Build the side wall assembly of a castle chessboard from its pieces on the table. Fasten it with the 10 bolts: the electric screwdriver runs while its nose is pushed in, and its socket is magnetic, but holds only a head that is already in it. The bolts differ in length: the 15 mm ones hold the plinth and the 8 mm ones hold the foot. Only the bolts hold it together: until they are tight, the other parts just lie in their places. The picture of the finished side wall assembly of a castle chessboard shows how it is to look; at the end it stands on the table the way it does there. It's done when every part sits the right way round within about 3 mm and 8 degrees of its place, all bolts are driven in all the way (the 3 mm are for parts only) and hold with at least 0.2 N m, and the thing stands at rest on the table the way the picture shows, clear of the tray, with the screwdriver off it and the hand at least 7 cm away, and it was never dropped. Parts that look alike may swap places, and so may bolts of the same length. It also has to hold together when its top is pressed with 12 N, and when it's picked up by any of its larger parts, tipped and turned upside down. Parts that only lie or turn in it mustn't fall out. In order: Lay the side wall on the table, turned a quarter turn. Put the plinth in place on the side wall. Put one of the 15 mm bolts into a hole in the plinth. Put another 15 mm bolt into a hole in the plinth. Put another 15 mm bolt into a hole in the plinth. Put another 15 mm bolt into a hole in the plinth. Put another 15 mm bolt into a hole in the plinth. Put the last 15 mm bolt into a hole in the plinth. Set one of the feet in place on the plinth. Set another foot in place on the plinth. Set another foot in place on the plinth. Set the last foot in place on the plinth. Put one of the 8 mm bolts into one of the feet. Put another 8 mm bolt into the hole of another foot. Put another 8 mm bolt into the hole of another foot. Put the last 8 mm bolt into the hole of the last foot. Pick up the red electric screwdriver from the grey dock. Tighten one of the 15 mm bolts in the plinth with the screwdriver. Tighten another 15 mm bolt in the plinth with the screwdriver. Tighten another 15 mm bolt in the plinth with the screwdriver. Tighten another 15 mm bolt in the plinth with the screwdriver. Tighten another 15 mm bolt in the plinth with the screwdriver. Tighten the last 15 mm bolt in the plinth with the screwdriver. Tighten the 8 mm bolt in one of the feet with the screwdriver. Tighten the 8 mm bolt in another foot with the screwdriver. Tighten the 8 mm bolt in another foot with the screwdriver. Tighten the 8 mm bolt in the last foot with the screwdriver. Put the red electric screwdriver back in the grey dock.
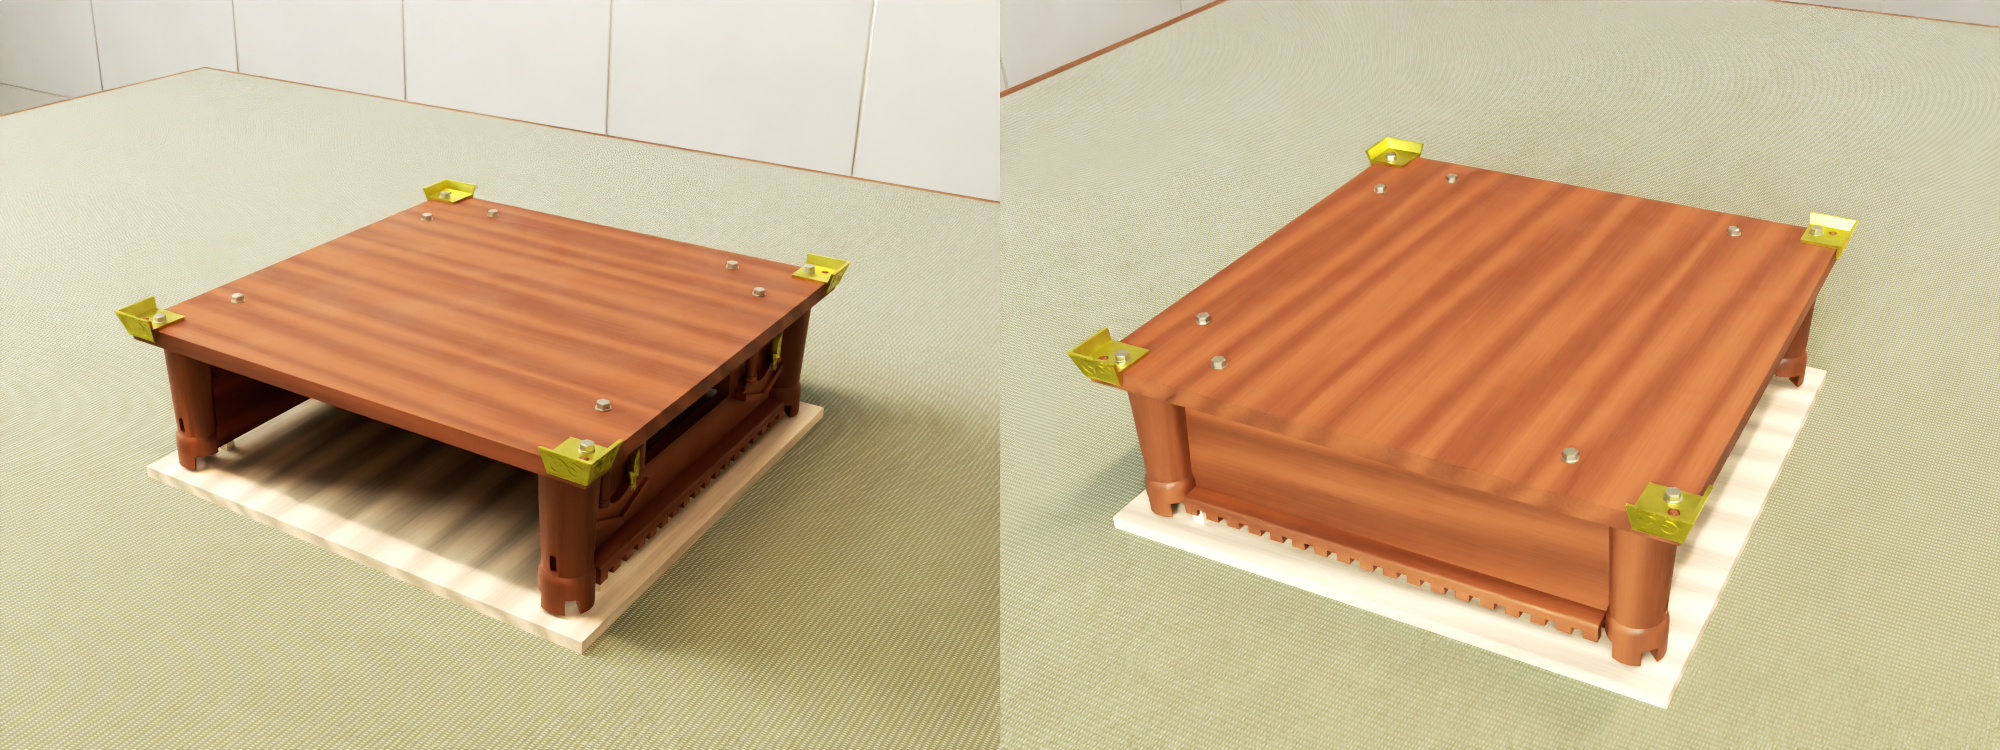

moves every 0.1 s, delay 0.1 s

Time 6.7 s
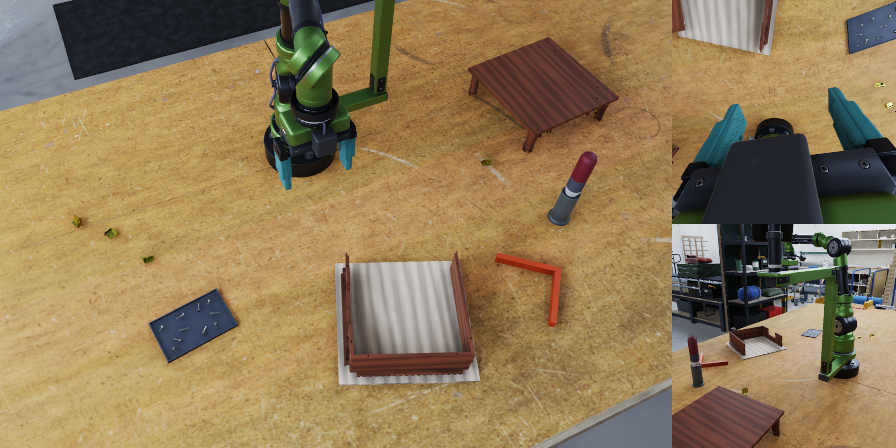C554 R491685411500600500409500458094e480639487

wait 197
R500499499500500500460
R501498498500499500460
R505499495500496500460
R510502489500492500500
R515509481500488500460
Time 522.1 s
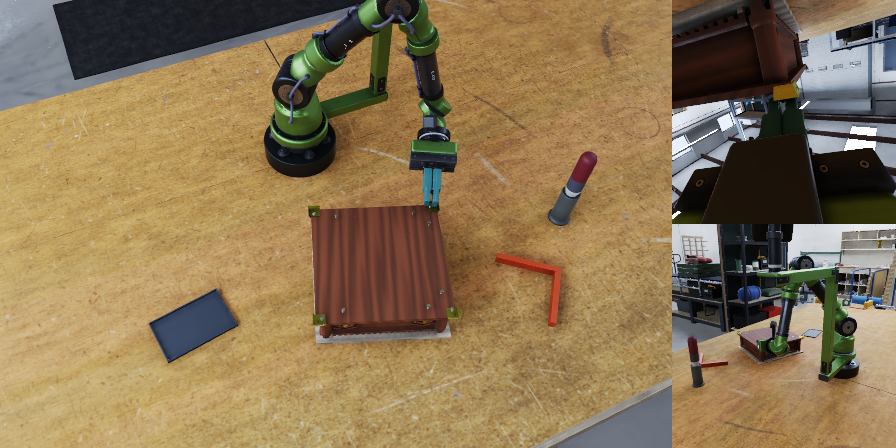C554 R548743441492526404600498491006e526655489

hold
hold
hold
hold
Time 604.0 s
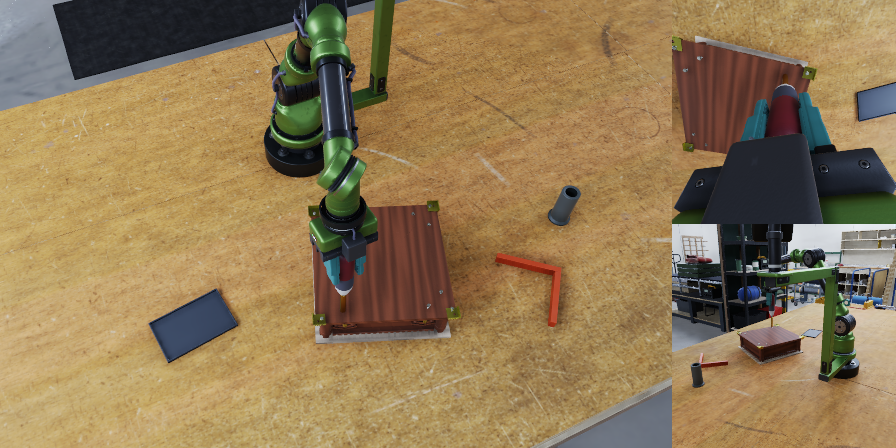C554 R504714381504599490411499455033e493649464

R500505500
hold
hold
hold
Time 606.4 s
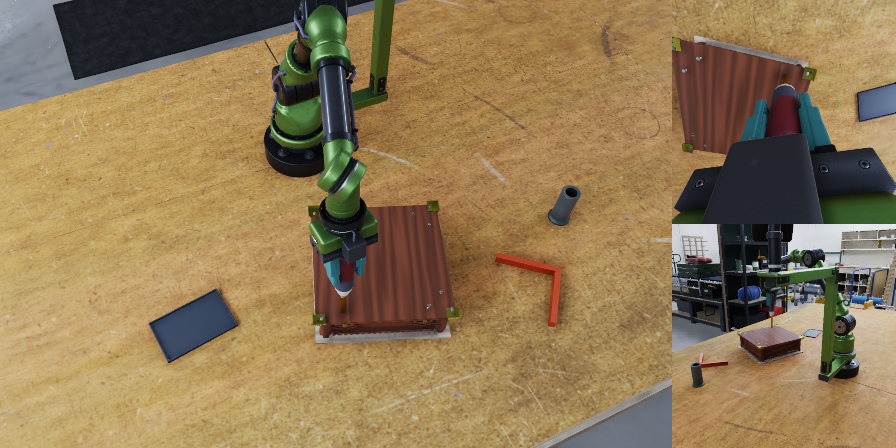C554 R504714381504599490411499455033e493649464

hold
hold
R500504501
hold
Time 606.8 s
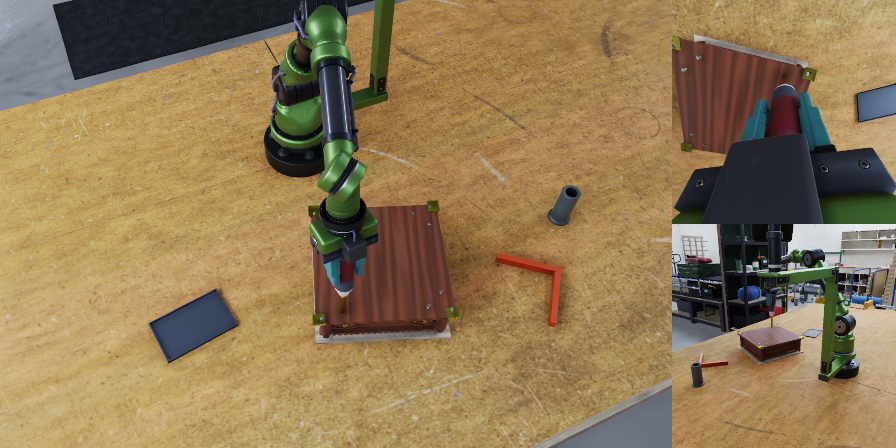C554 R504714381504599490411499455033e493649464

hold
R500505500
hold
hold
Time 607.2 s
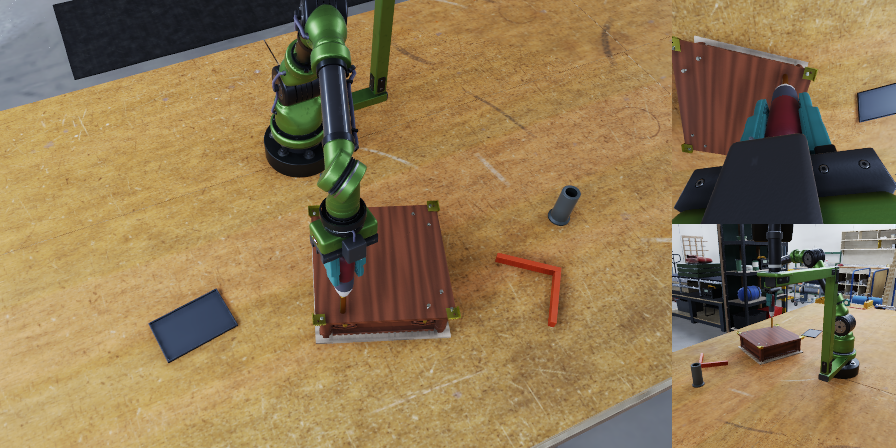C554 R504715381504599490411499455033e493649464

hold
hold
Re484499497
hold
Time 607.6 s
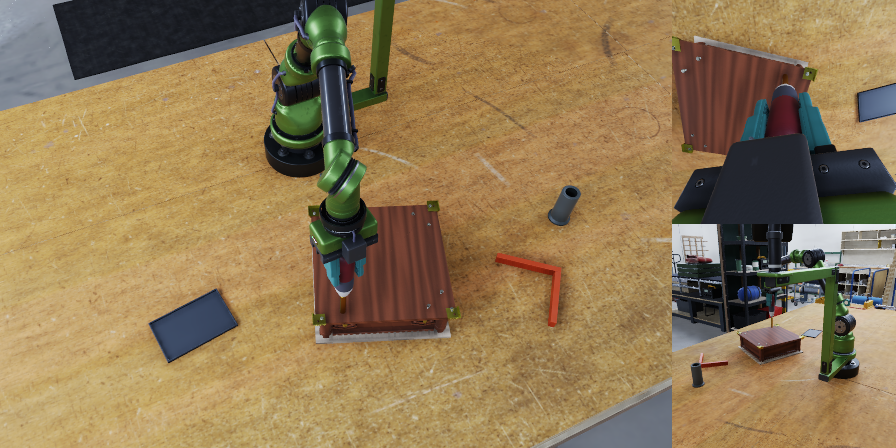C554 R504715381504599490411499455033e493649464

hold
hold
hold
hold
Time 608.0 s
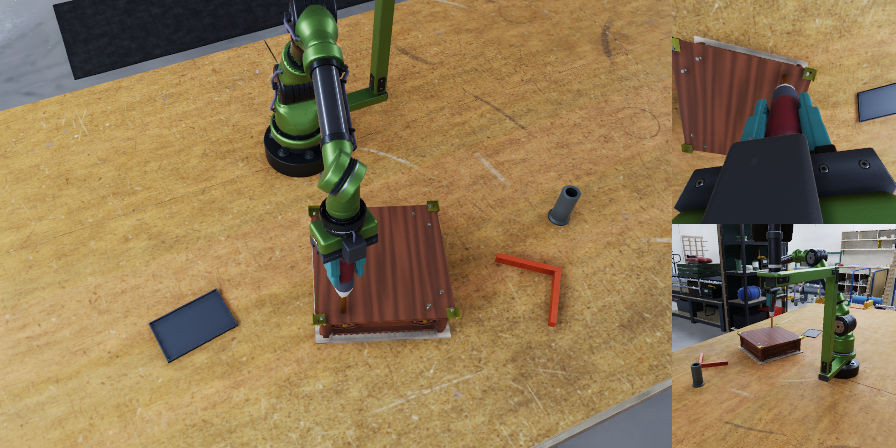C554 R504715381504599490411499455033e489648463

hold
hold
hold
hold
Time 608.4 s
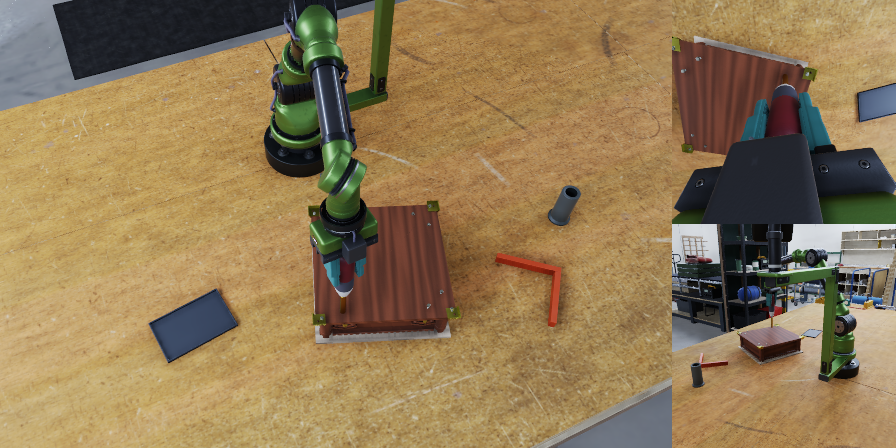C554 R504715381504599490411499455033e489648463

R501503500
R501502500
R504501500500500502500
R507501500500500506500
R512501500500500509500
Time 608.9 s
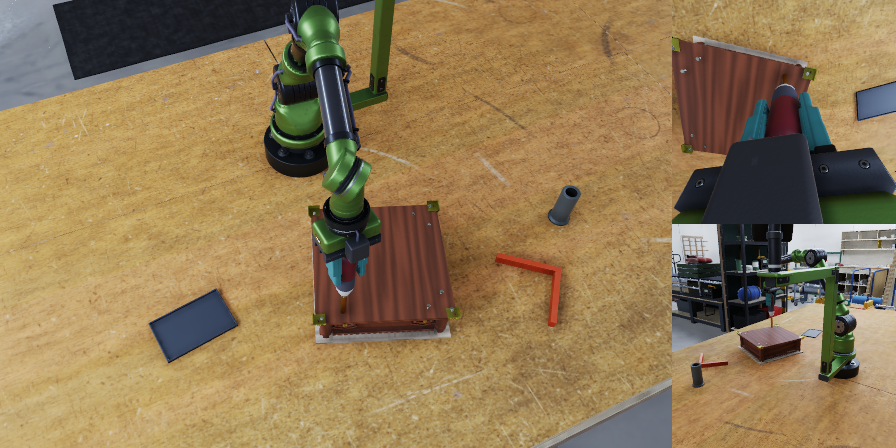C554 R505714381501600490411497455033e490649463

R515502501499500512500
R517504502499500514500
R518504501499500514500
R517505500500500513500
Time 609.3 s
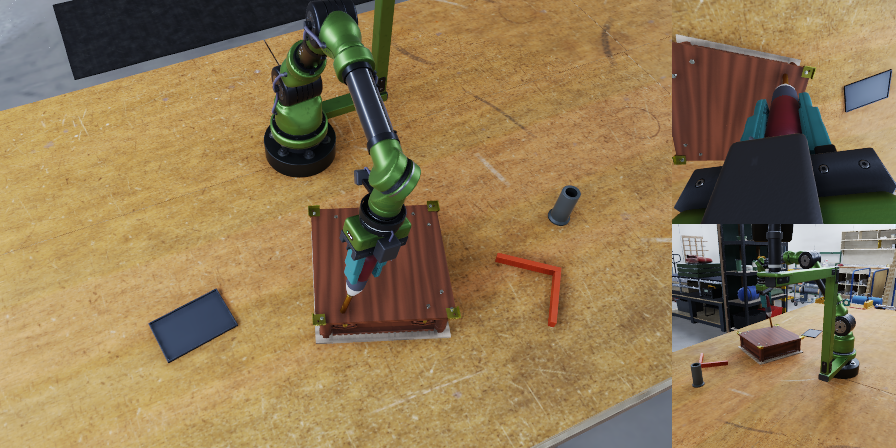C554 R512715382481598489413478455033e497651462

R516505500500500513500
R513502500499500510500
R509496500499500507500
R509490499499501502500
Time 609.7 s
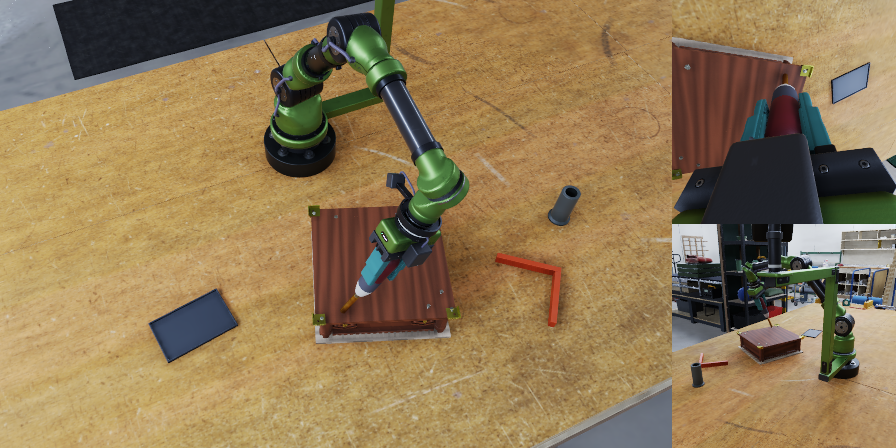C554 R518716382464592488419462456033e506656460

R511487499499502498500
R519486499499504493500
R530486499498508487500
R537486498497511483500
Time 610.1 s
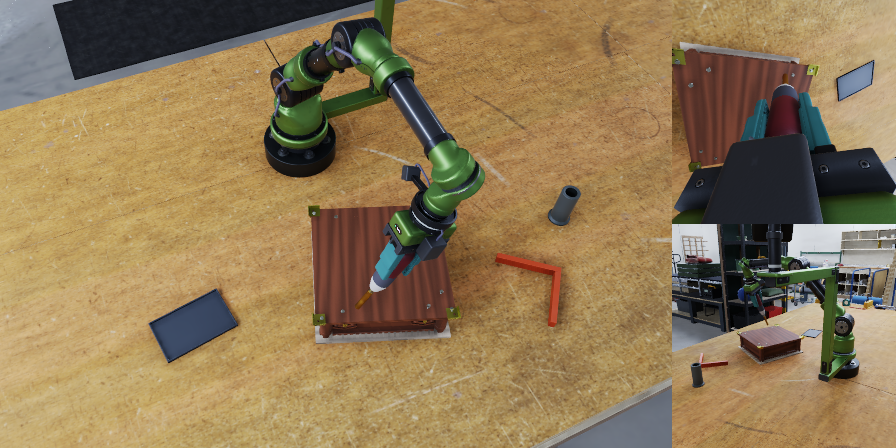C554 R525711382469594488414467460033e508657459

R540486498498512480500
R536487498499512481500
R528491499499510484500
R518497500500507489500
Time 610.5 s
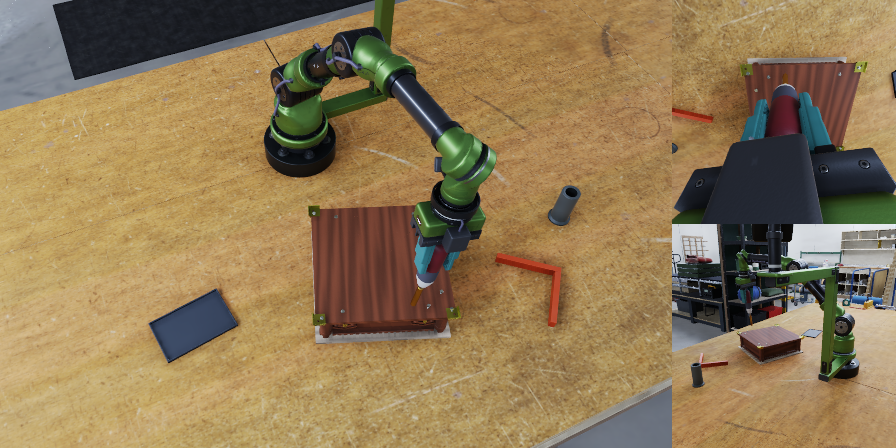C554 R540706381494599490403492477033e508660455

R509502500
R504505500500501498500
R501505500
R500502500
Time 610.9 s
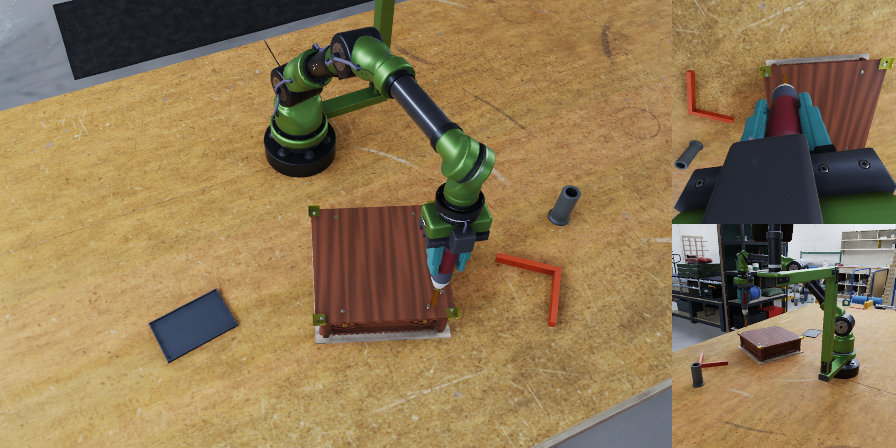C554 R544707381502599490402500482033e508660455

hold
hold
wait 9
R499500501
R499502502
